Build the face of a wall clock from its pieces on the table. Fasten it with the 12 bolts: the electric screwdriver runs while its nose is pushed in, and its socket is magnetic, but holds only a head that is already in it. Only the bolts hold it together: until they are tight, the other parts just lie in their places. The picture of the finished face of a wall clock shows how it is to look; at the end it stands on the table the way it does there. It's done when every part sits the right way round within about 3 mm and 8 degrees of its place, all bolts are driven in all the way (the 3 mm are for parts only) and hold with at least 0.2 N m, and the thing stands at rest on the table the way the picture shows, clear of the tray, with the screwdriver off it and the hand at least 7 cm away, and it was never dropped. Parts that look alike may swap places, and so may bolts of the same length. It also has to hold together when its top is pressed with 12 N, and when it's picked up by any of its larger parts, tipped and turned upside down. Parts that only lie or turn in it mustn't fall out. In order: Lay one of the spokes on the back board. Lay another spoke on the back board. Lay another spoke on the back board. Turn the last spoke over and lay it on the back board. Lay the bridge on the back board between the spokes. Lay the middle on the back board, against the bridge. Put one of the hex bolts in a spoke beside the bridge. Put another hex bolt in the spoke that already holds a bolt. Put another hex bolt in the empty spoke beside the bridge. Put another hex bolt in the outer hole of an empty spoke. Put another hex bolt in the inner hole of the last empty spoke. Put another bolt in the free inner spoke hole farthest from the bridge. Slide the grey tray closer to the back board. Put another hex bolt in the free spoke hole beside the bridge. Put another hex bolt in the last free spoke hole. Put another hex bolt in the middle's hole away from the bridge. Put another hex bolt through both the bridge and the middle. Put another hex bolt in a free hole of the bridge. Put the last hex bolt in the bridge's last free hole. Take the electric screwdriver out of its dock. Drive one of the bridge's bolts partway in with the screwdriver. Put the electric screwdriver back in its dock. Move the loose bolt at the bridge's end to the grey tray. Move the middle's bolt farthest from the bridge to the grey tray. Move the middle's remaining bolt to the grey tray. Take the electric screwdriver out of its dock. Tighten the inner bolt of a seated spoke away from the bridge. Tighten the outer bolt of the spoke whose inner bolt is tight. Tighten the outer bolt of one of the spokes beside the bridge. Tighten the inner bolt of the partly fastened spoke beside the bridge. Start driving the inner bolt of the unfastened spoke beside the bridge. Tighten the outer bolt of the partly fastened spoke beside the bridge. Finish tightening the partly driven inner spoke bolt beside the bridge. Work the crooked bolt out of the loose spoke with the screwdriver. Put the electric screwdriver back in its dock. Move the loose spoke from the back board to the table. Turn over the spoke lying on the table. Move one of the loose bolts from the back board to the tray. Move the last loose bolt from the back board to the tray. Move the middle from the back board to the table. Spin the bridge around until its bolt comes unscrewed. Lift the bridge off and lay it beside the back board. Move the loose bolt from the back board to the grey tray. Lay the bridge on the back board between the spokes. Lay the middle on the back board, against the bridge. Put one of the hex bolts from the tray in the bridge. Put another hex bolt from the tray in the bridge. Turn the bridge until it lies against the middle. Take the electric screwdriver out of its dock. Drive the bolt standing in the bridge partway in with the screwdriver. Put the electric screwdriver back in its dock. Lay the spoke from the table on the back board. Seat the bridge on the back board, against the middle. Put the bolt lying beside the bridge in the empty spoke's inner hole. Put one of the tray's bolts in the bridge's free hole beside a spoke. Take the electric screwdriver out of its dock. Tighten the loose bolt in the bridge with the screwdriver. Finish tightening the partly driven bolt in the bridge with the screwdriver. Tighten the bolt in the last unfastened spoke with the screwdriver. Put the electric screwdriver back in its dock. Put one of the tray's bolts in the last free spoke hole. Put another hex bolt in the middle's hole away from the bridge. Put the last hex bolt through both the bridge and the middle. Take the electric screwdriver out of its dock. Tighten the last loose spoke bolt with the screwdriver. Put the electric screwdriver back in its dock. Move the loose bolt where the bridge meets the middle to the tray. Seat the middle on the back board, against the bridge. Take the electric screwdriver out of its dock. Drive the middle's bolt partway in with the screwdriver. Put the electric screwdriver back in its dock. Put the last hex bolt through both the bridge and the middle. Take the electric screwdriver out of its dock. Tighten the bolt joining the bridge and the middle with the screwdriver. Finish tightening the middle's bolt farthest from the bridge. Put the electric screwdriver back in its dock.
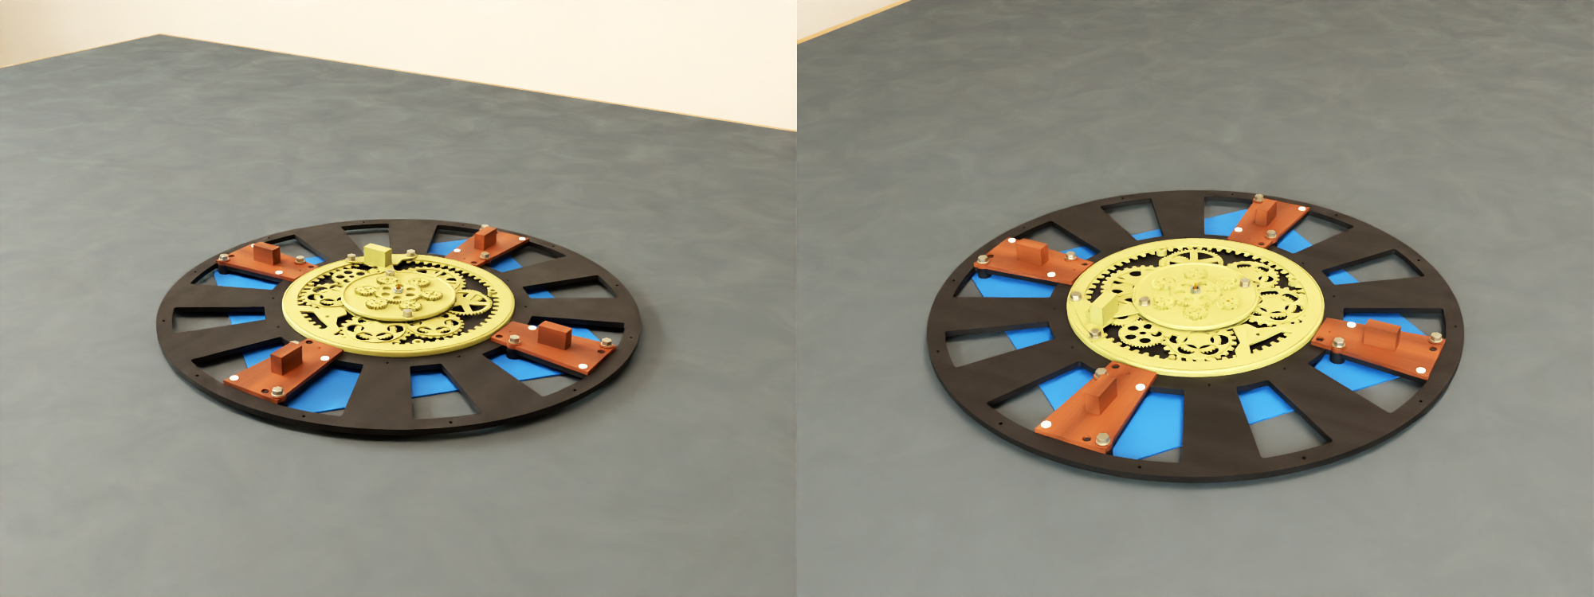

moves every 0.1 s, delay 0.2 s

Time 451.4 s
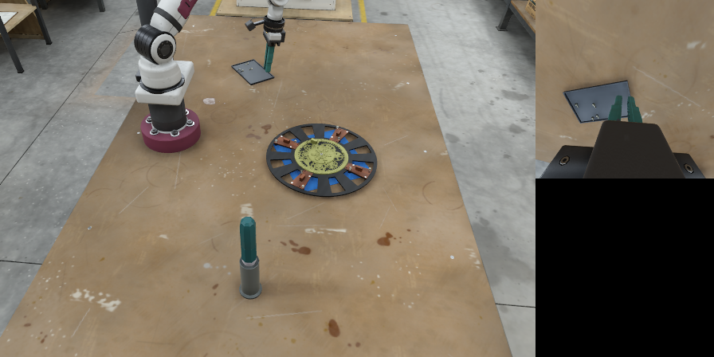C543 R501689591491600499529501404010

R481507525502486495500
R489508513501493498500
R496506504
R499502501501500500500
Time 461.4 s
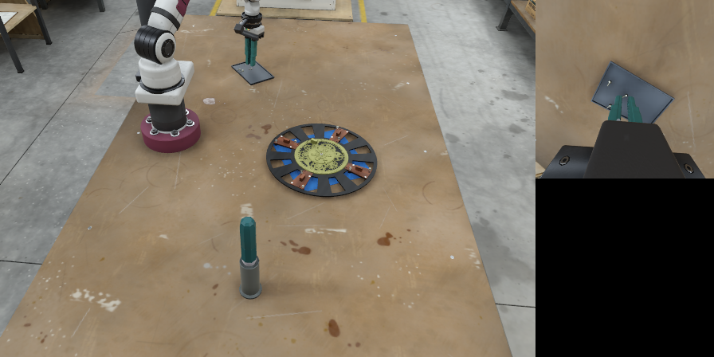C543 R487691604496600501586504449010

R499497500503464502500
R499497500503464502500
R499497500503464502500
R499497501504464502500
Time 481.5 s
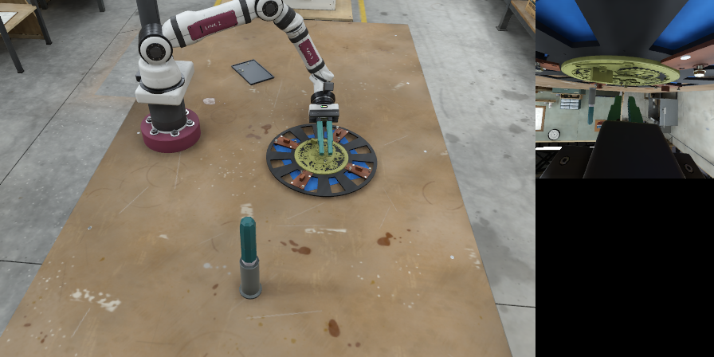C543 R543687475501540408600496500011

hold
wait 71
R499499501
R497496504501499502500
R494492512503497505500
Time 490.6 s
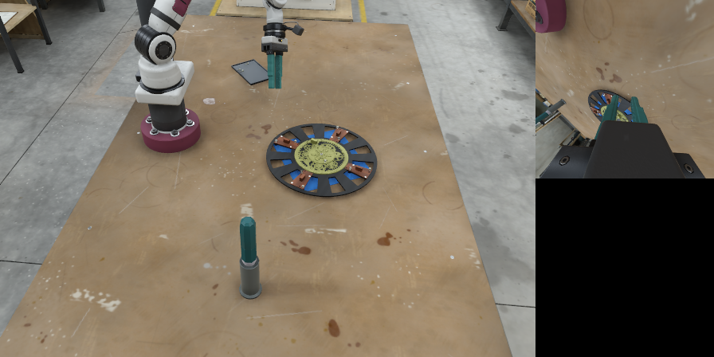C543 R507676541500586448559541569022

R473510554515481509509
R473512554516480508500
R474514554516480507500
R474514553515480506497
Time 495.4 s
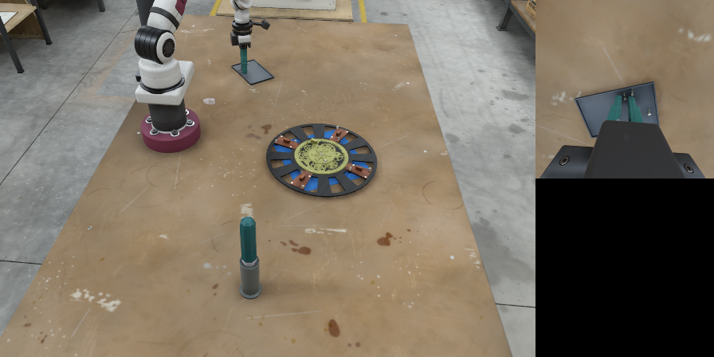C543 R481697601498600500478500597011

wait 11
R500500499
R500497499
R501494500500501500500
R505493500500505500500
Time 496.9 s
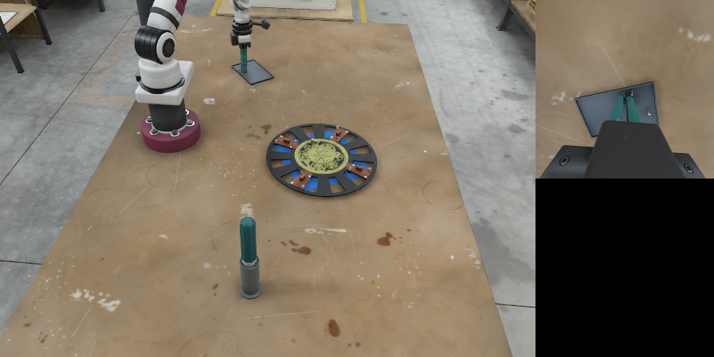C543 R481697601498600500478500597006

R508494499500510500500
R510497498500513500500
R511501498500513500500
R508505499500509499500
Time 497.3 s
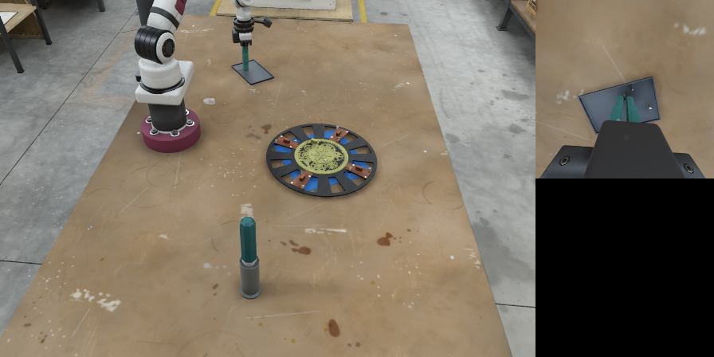C543 R482694601498600500485500599006

R504507500500504499500
R501506500
R500504500
hold
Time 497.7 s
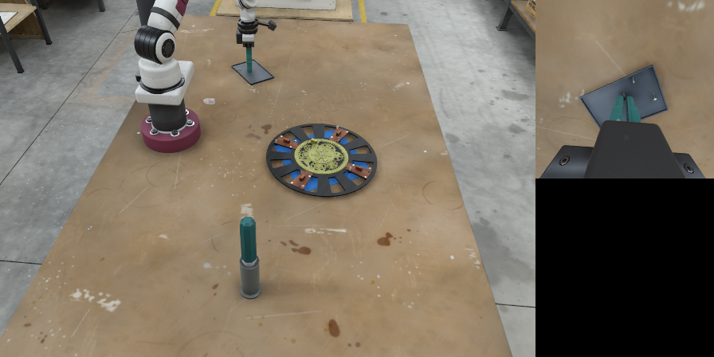C543 R486696601499600500498500600006

R500501500
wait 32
R500501500500500500514
R500501500500500500506
hold
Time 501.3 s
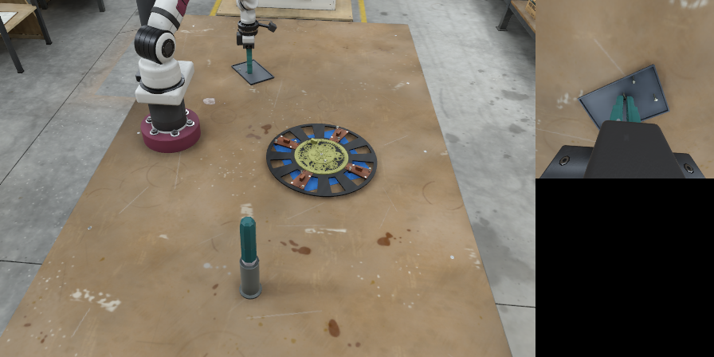C543 R486697601499600500498500600006

hold
hold
hold
hold
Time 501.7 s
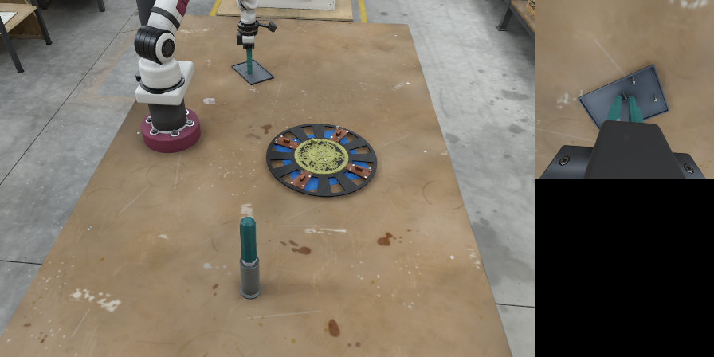C543 R486697601499600500498500600012

hold
R500499499
R500497500
R498493500500500503500
R494488500500500508500
R492488500500500512503
R492491501500500513500
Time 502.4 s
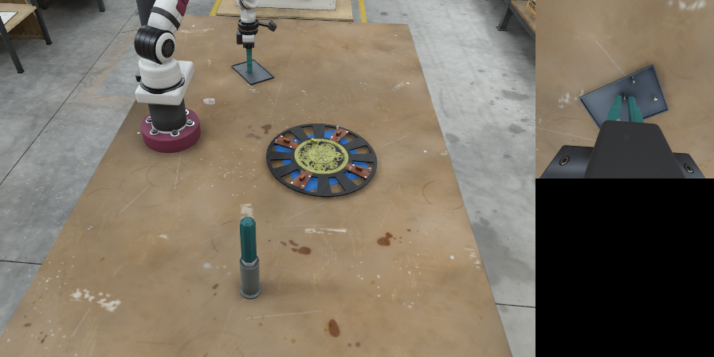C543 R486696601499600500498500600012

R494495500500500510500
R497497500501500505496
hold
R500500500500500500500
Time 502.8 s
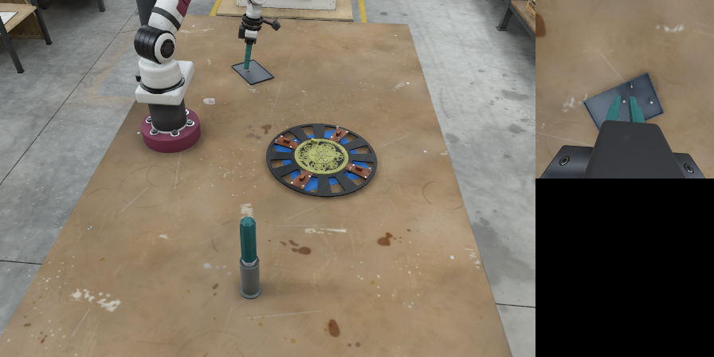C543 R483692601483599500498500600015

hold
hold
hold
hold
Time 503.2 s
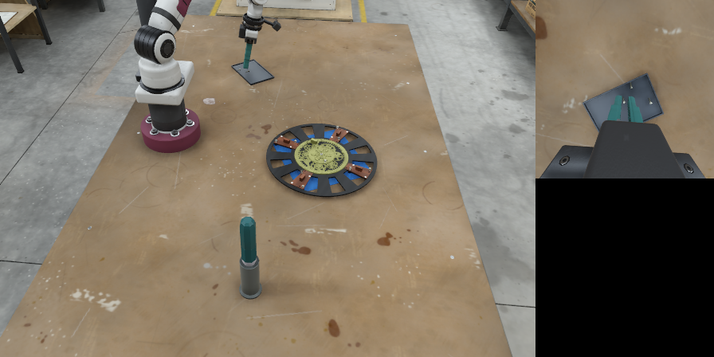C543 R482691601480598501498499600011

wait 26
R500499500500498500500
R500497499500494500500
R500495498500488500500
R500492498499481500500
R500494498499479500500
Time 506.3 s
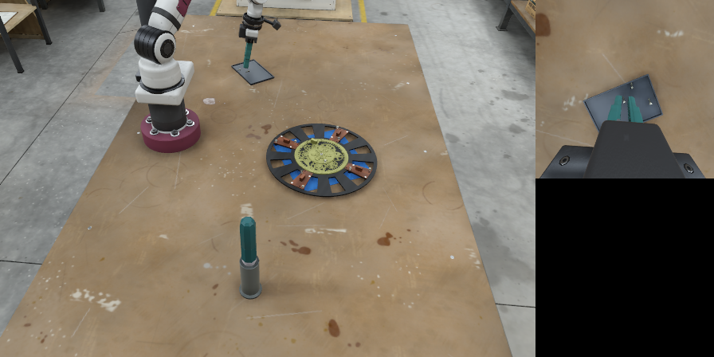C543 R482690600480598499492499600011

R500500498500483500500
R499505498500489501500
R499508500
R500507501500498500500
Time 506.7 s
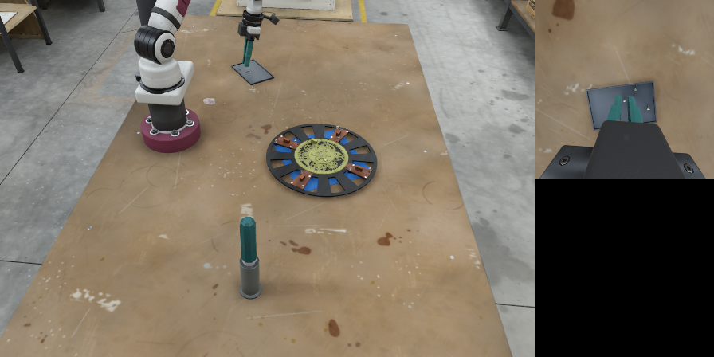C543 R482689600481598494467499594011

hold
hold
hold
hold
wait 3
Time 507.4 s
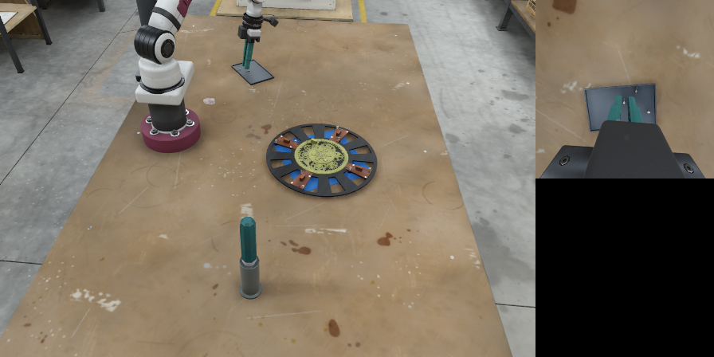C543 R482691600481598493464499593011

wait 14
R501501500
R506504502
R510507503
R509508503
R506507503
R503507501
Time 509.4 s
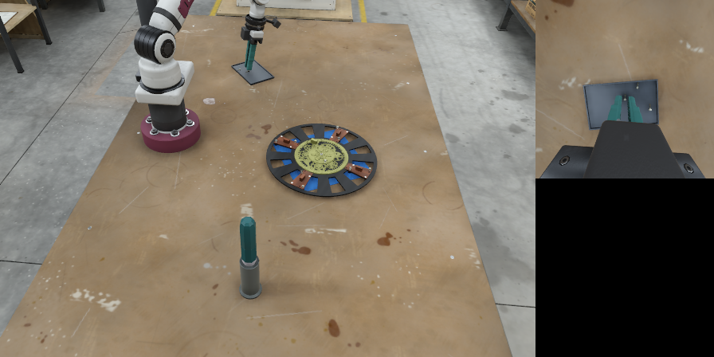C543 R485693601481598493464499593011

R501505500
R500503500
hold
hold
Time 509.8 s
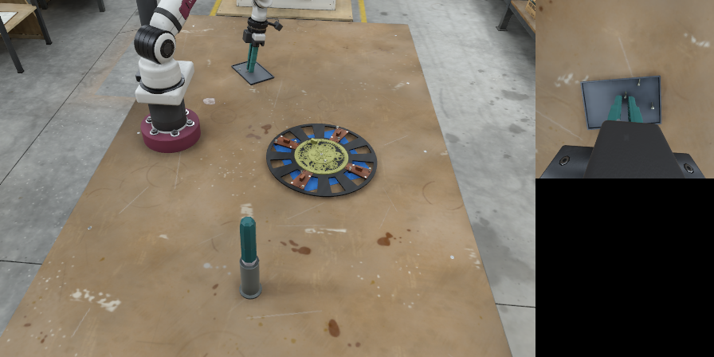C543 R486696601481598493464499593011

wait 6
R500501500
R500502500
R500502500
R500501500500500500489
hold
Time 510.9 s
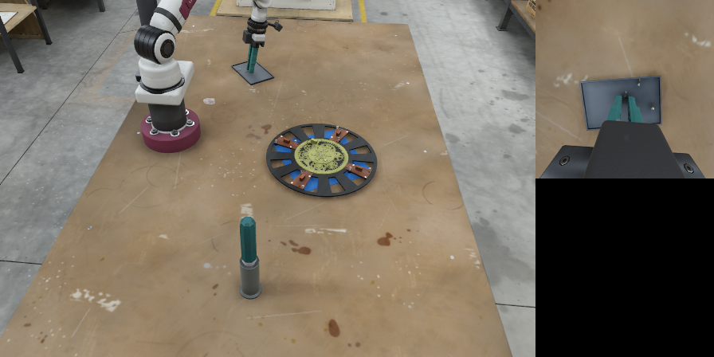C543 R486696601481598493464499593011

hold
hold
hold
hold
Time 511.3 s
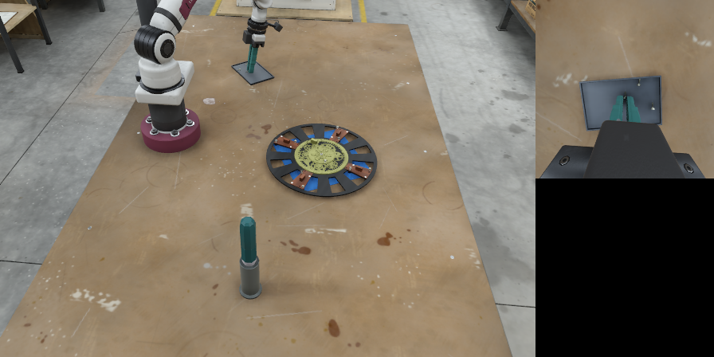C543 R486696601481598493464499593006

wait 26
R500496500
R500491500
R503485497499505501500
R507481493498511502500
R512485487497520504500
R517492482495529505500
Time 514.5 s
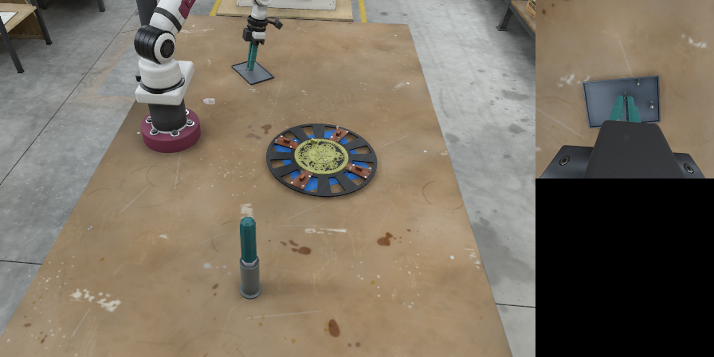C543 R486693601481598493466500594006

R520497478494534505500
R520499477493535506500
R519500476493536506500
R519500476492536506500
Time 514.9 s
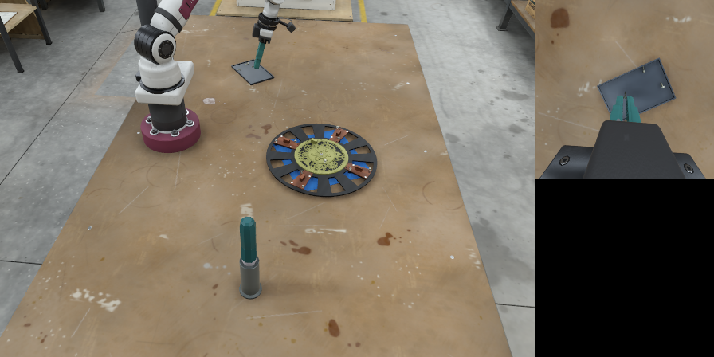C543 R492689595474596496497503600006

R518500477492535507500
R517499477492535508500
R516498477492535508500
R516498476492535508500
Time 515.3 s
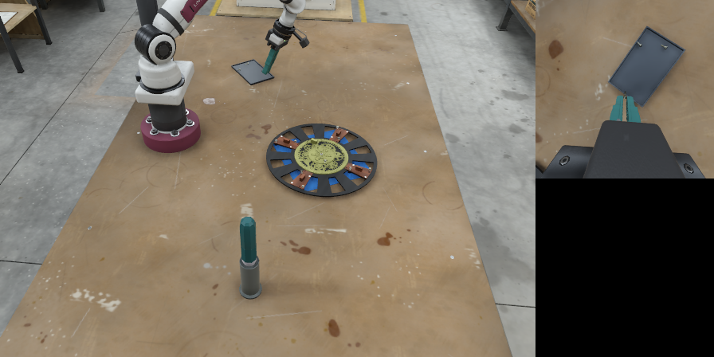C543 R501688585465593503547515587006

R515498476492535509500
R515498476492535510500
R514498476492534510500
R514499476492534511500
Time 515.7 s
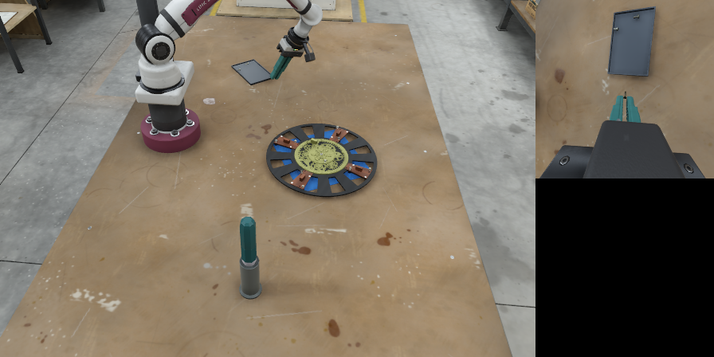C543 R508688575457590513581531551006

R514500476493534512500
R514501476493534512500
R514500476493534513500
R514499475493534514500
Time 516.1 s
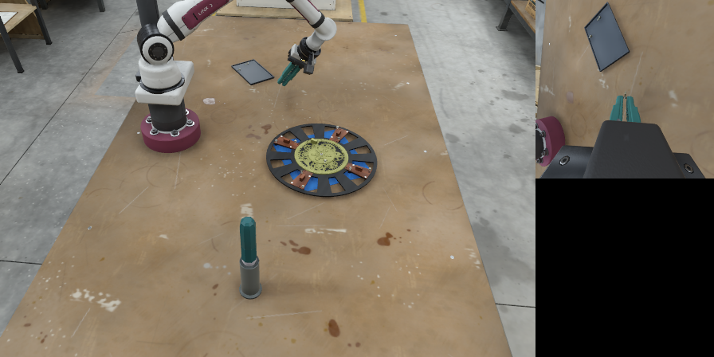C543 R515687564453584528587549496006

R513499475494533515500
R513499475494533515500
R513498475494533516500
R513498474495532517500
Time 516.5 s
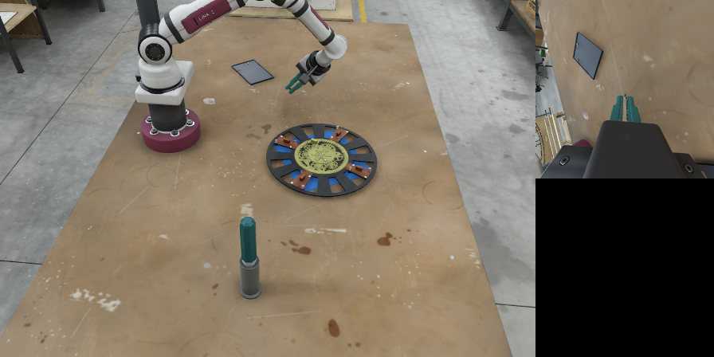C543 R521687554455579541566561457006

R513499472496532518500
R513499472497532518500
R512498471497532518500
R510498471498531519500
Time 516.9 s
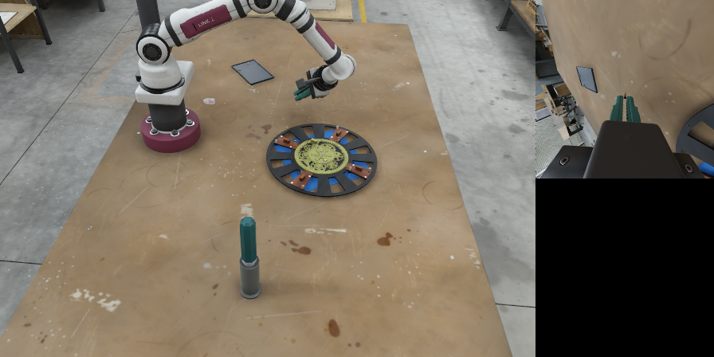C543 R527687541460571558516567428006

R510498470499531520500
R510499468500530520500
R509498466502530521500
R510497465503530521500
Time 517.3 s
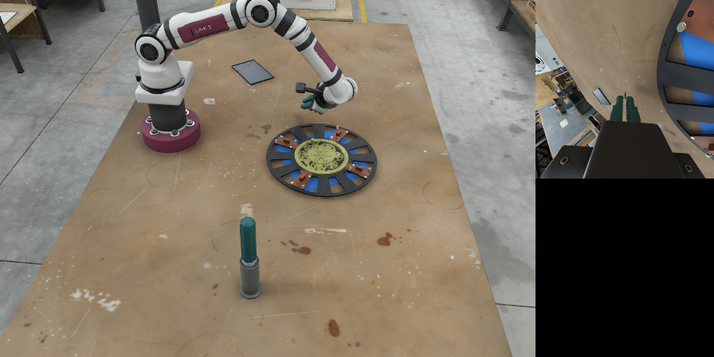C543 R531686529472564572464562430006

R509497465504530522500
R507498464505530522500
R506498463506529522500
R506498461507528522500
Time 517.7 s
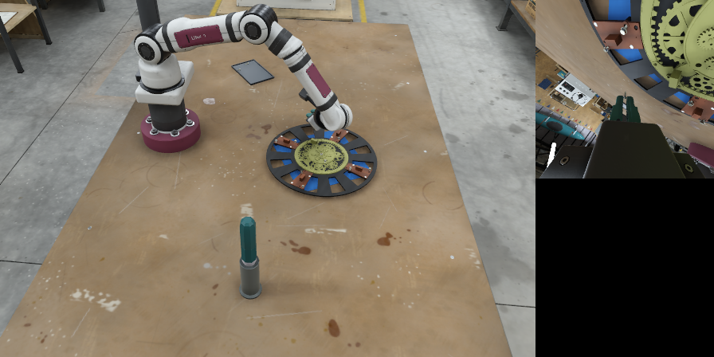C543 R535685514487555583421545458006

R505499461508527521500
R504501463509525520500
R502505472508519515500
R501512483505511509500
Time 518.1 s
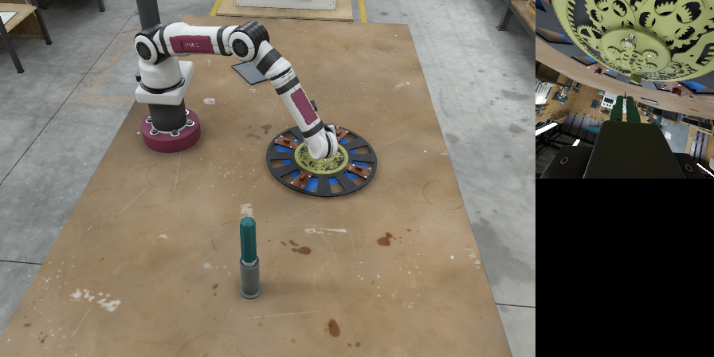C543 R537684498507545589402518499006

R500514493502505504500
R500511498
R500507499
hold
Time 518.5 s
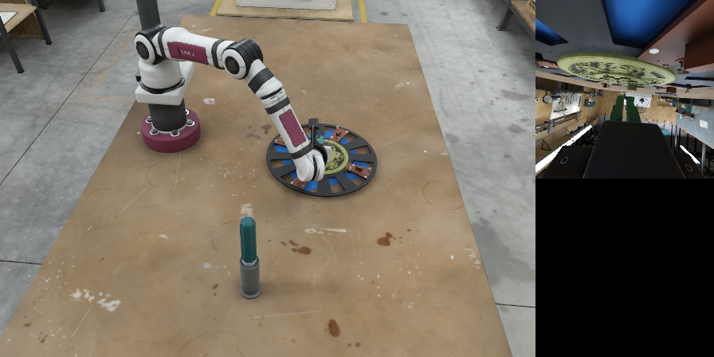C543 R537688490517539590402501518006

hold
hold
hold
hold
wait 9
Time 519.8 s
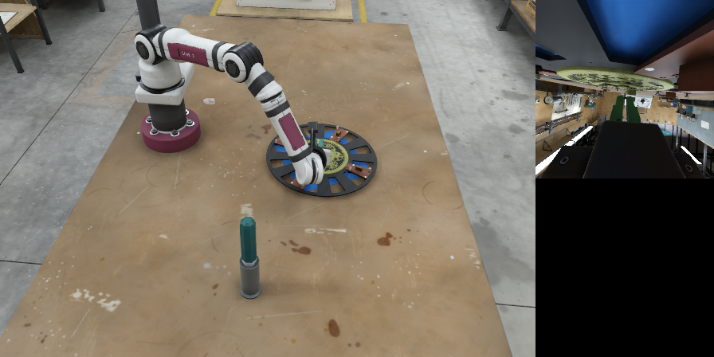C543 R537690490518540590402502519006

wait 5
R501502500501499500500
R501503500502498499500
R501503501
hold
hold
hold
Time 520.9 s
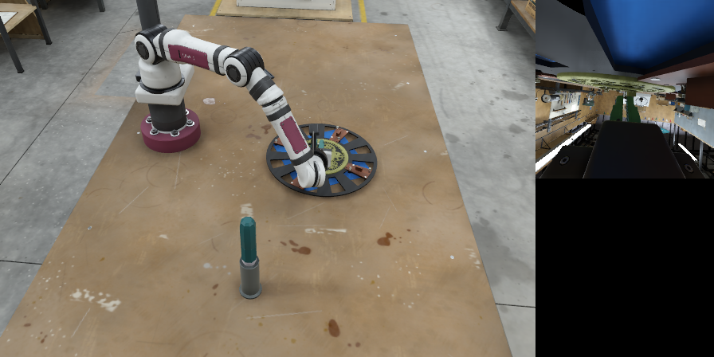C543 R538690490516538591401502517006

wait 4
R500500499500500501500
R500500499501503502500
R500500499501505503500
hold
hold
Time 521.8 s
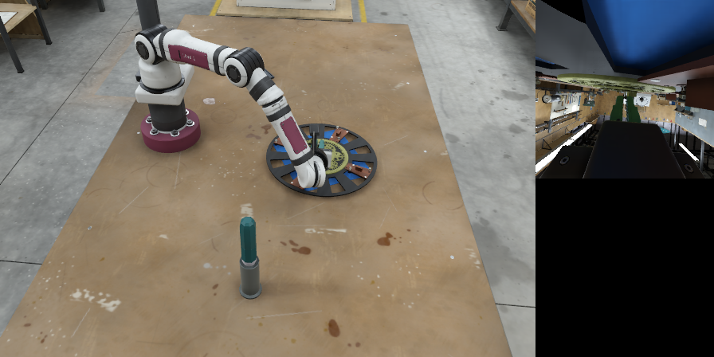C543 R538691490517538591402501518006

hold
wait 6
R500500501499501500500
hold
R500500501499501500500
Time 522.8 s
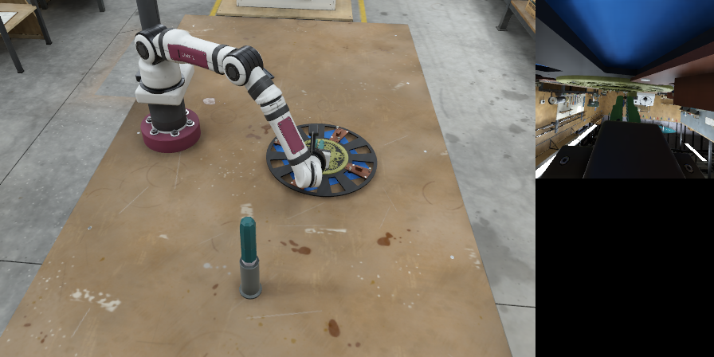C543 R538691490519538591402499521006

R500500500
hold
hold
hold
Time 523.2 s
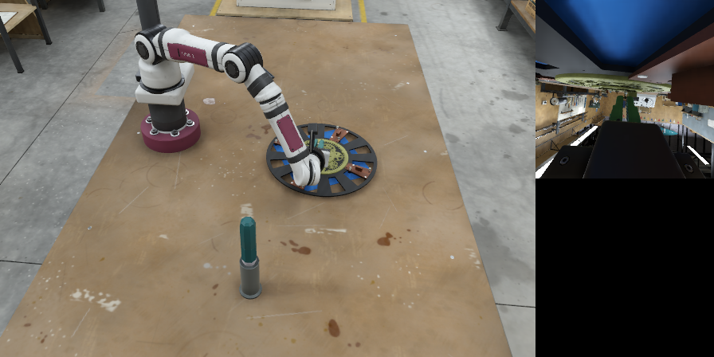C543 R538691490521539590403499523006

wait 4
R500502500
R500503500
R500504500
R500503500
R500503500
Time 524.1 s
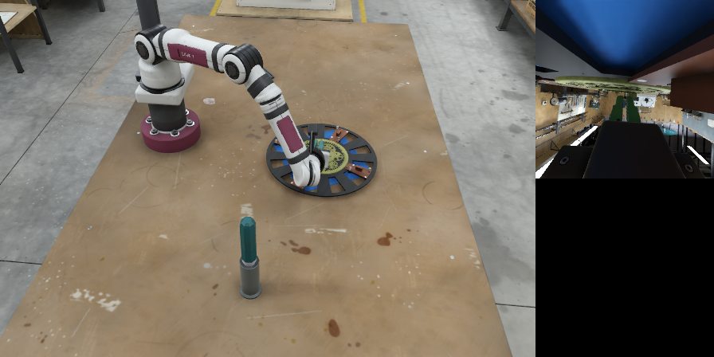C543 R538691490520539590403499523006

R500502500
R500502500
hold
hold
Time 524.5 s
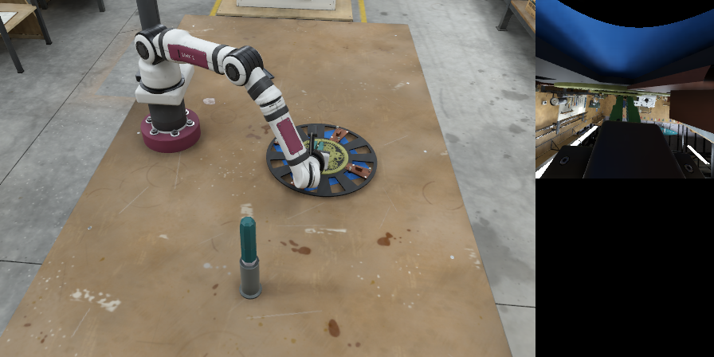C543 R538692490521539590403499523006

hold
hold
hold
hold
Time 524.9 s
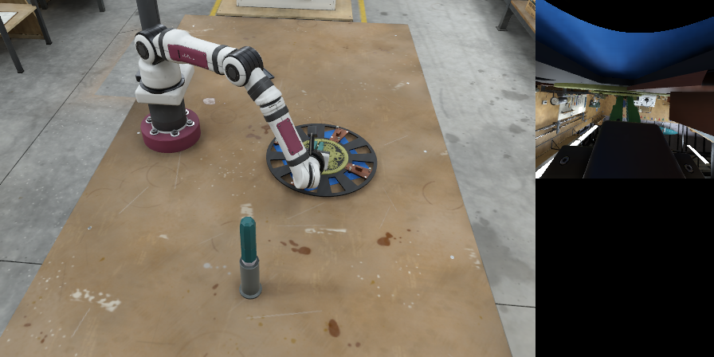C543 R538692490521538590403499523006

hold
hold
hold
hold
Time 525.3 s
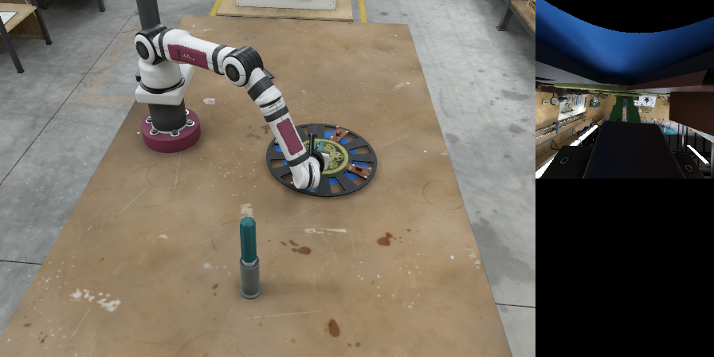C543 R538692490521539590403499523006

hold
R500501500
R500499500
hold
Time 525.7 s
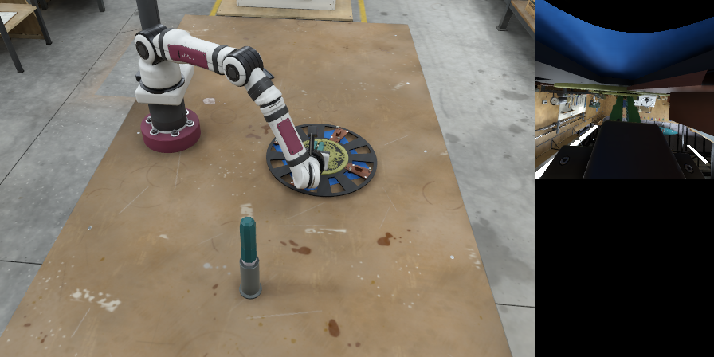C543 R538692490521539590403499523006

hold
hold
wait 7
R500500500499499500500
R500500500498497499500
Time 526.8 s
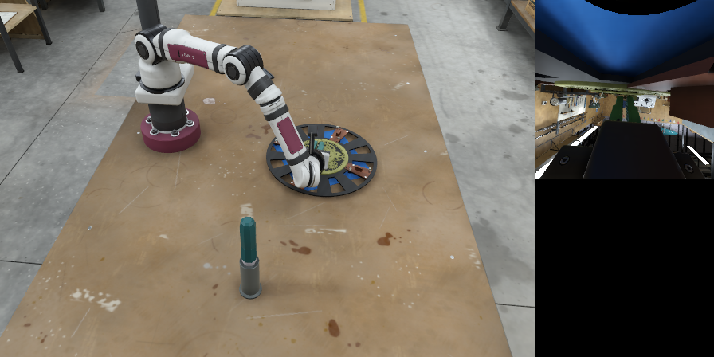C543 R538692490521539590403499523006

R500500500498496499500
R500500500498497500500
R500500500499499500500
R500500500
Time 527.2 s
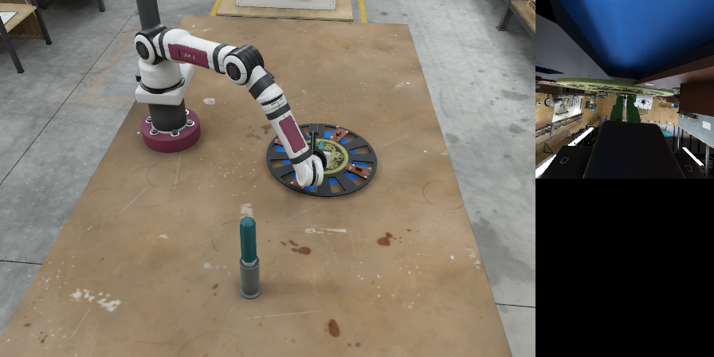C543 R538692490517541590402500519006

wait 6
R500501500
R500502500
hold
hold
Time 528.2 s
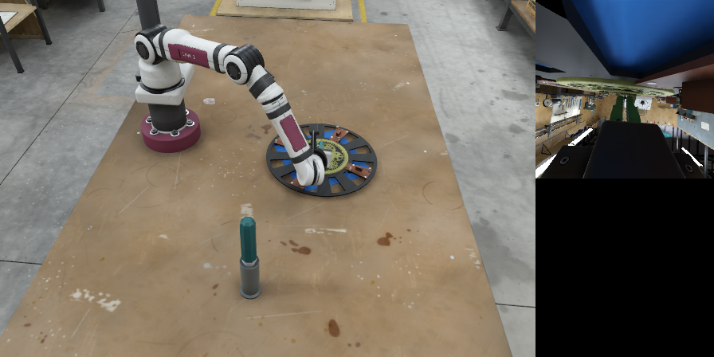C543 R538692490517542589402501518006

hold
hold
hold
hold
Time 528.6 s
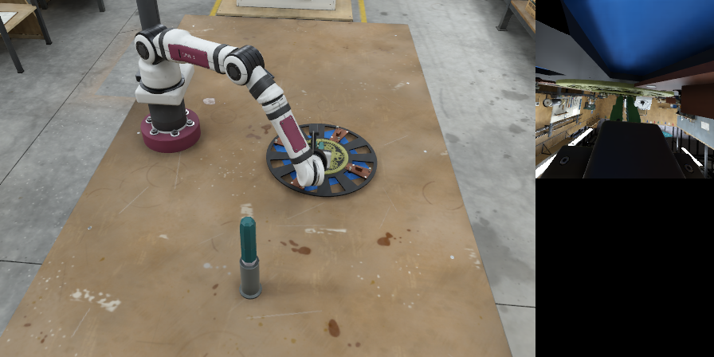C543 R538692490517541589402501518006

hold
hold
hold
R500501500
